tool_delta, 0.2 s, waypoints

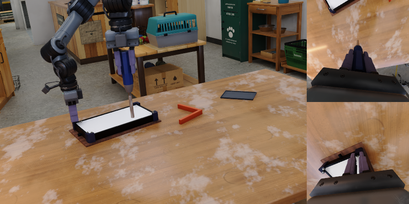R -368 522 1312, -1 100 0, -31 0 95, 12. L -109 277 1058, 0 100 -1, 100 0 -4, 30. Base. Camera 583, -3 35 94, 100 10 0

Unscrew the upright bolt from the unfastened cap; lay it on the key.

R501499500500500500501 L500500499499499500470 B500500500
